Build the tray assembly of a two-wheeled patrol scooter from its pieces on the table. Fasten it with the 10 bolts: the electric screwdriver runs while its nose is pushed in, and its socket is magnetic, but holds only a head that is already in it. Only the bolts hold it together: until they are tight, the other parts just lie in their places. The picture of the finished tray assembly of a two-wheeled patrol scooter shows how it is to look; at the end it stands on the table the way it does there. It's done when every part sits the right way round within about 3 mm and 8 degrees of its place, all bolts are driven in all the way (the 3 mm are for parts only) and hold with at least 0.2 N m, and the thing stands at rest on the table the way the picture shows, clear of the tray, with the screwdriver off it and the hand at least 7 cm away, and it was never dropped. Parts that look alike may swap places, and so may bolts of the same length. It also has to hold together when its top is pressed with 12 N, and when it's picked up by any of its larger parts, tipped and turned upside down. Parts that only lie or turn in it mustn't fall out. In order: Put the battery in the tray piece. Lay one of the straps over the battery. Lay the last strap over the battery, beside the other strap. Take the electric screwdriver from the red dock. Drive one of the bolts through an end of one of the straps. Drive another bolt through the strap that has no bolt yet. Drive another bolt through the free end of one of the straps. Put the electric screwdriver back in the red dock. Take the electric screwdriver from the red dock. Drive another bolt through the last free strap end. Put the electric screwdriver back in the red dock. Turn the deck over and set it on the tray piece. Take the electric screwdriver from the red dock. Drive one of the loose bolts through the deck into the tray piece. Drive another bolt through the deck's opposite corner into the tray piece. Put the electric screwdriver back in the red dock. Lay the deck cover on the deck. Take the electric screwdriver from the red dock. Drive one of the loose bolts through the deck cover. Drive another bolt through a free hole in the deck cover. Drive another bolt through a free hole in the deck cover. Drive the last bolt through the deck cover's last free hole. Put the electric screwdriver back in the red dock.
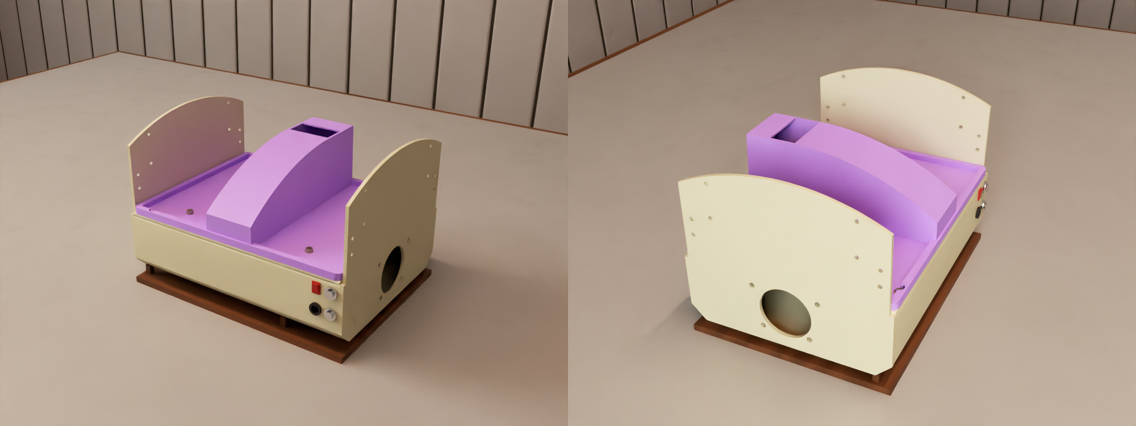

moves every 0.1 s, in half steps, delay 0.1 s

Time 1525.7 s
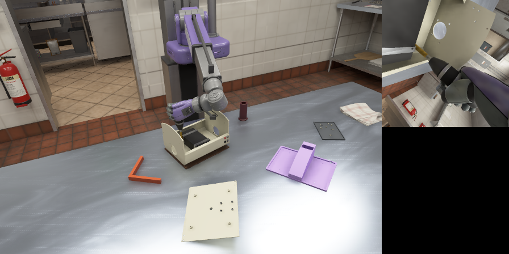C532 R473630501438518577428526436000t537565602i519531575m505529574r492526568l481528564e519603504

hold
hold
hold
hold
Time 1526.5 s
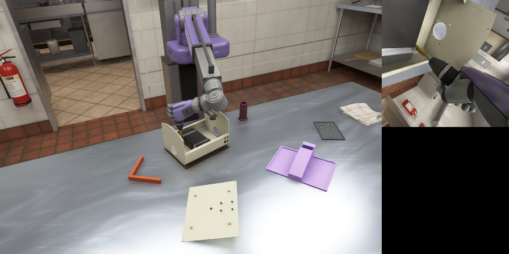C532 R473630501438518577428526436000t537565602i519531575m506529574r492526568l481528564e519603504

Rm500500499r499502484
hold
hold
hold
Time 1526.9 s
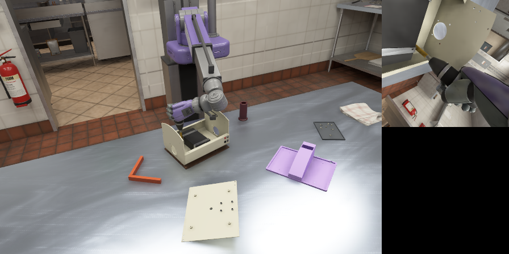C532 R473630501438518577428526436000t537565602i519531575m506529574r491526568l481528564e519603504

R500496500
R499494503m500499498
R496494506r500503484
R492494509
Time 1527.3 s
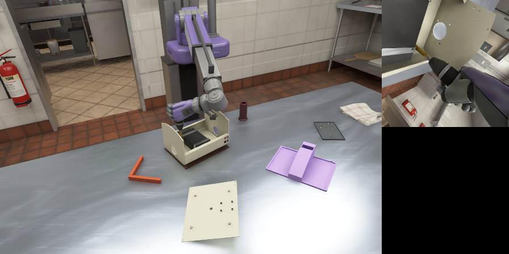C532 R473630501438518577428526436000t537565602i519531575m506529574r491526568l481528564e519603504

R494496506
Rm500500499
hold
hold
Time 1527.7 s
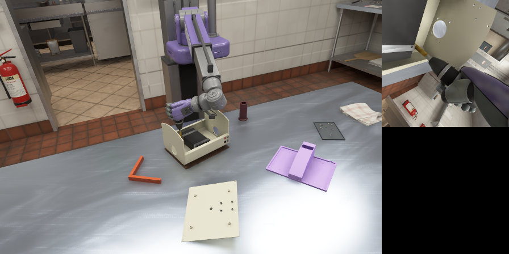C532 R472630502438519577428526436000t537565602i519531575m506529574r492526568l481528564e518602505

hold
hold
hold
hold
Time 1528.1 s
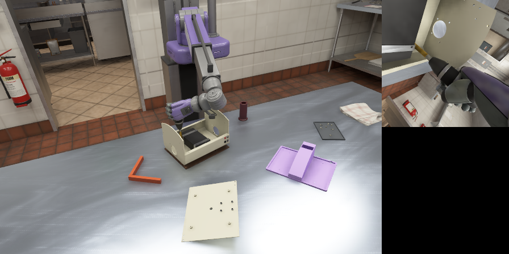C532 R472630502438519576428526436000t537565602i519531575m506529574r492526568l481528564e518602505

hold
R499498503
R499500503
R499502503
hold
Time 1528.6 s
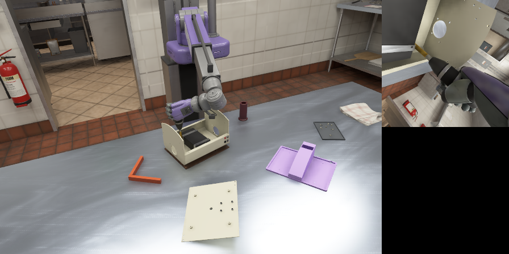C532 R472630502438519577428526436000t537565602i519531575m506529574r492526568l481528564e518603505

R499500503
hold
hold
hold
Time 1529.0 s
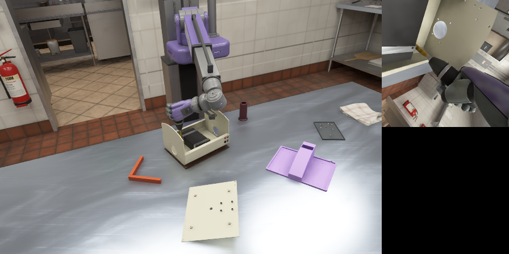C532 R472631502438519576428526436000t537565602i519531575m506529574r492526568l481528564e518603505

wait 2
Ri500499477
hold
Rr500503485
hold
Rm499500499
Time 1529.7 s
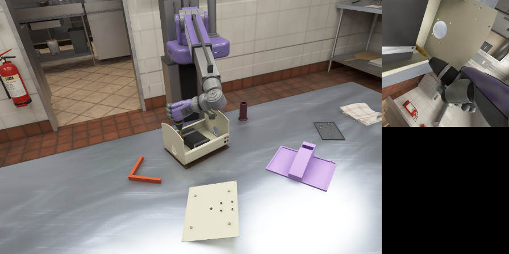C532 R472631502438519576428526436000t537565602i519531575m505529574r492526569l481528564e518603505

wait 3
R498494501
R497492499m501500498
R498494494
R497496492
hold
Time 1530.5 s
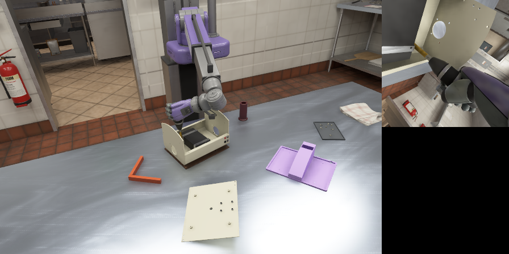C532 R472630501438518577428526436000t537565602i519531575m506529574r492526568l481528564e518603504

hold
Rm500500499
hold
Ri501499477
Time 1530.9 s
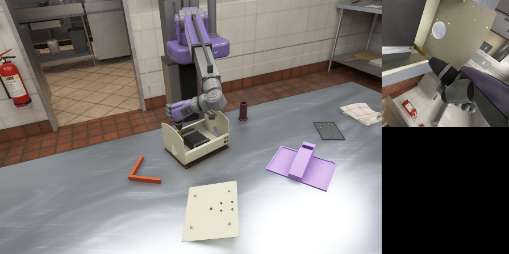C532 R472630500438518576428527436000t537565602i519531575m506529574r492526568l481528564e518603504

Rr499502484
hold
hold
hold
R498500501
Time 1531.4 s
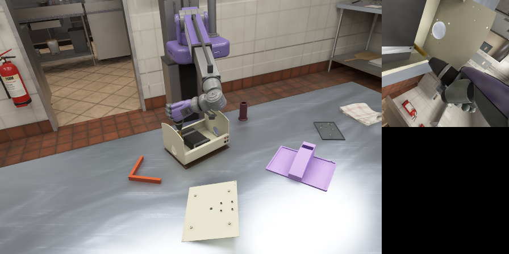C532 R472630500438518576428527436000t537565602i519531575m506529574r491526568l481528564e518603504

R498502501
Rr500503484
R498500501
hold
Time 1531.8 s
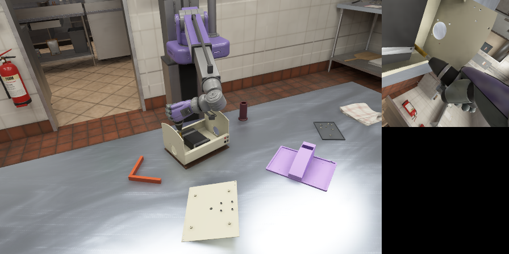C532 R472630500438518576428527436000t537565602i519531575m506529574r492526568l481528564e518603504

hold
R500498500
hold
hold
hold
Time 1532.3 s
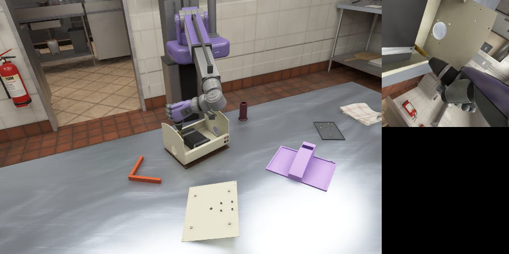C532 R472630500438518576428527436000t537565602i519531575m506529574r492526568l481528564e518603504

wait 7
R498496501
R498494501
R498490501
R498484501
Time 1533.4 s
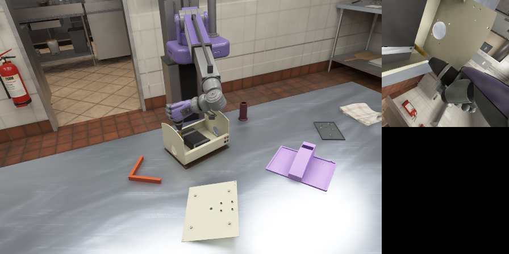C532 R472630500438518576428527436000t537565602i519531575m506529574r492526568l481528564e518602504

R496480499m500499499
R495476497
R493474498
R493476498
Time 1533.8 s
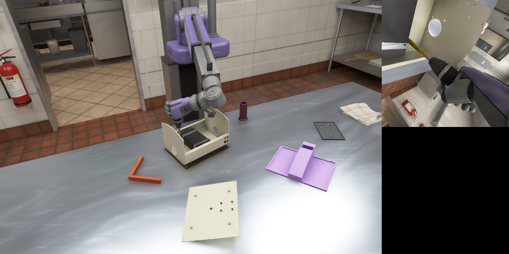C532 R471626500438518577428526436000t537565602i519531575m506528574r492526568l481528564e517599503

R493482498
R496488499m500500498
hold
hold
